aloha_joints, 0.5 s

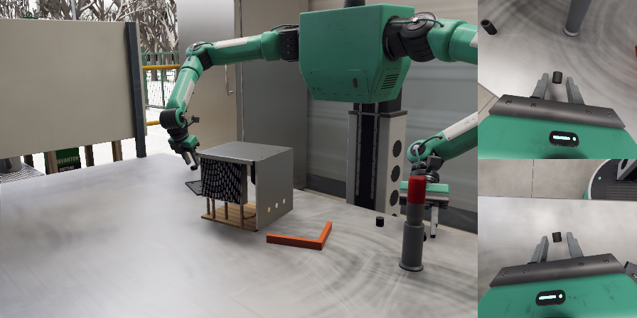R joints 80 67 -117 98 -90 82 -162, 405 -473 35, -46 -10 -88, -23 97 0, 38. L joints 43 78 -103 127 -10 -68 119, 394 437 19, 63 32 -71, 44 -90 0, 38. Torso joints 673. Camera 1343 864 438, -64 -73 -24, -75 67 -3
[0.755, 1.359, -1.790, 2.217, -0.180, -1.193, 2.077, 0.34, 1.400, 1.162, -2.040, 1.706, -1.564, 1.424, -2.824, 0.35, 0.673]

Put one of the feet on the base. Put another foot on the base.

[0.758, 1.363, -1.788, 2.223, -0.177, -1.194, 2.073, 0.34, 1.385, 1.122, -2.066, 1.660, -1.550, 1.411, -2.830, 0.35, 0.670]
